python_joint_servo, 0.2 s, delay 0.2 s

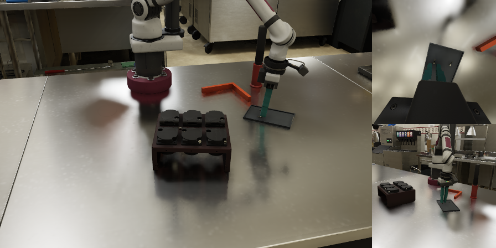R joints -43 55 79 -18 60 148, 344 317 28, -3 -8 -100, -88 48 -1, 10. Camera 1201 -133 531, -84 19 -51, 22 98 1
arm.servo_j([-0.759, 0.952, 1.374, -0.320, 1.054, 2.575])
arm.gripper.move(0.010)

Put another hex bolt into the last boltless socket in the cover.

arm.servo_j([-0.748, 0.961, 1.362, -0.307, 1.062, 2.709])
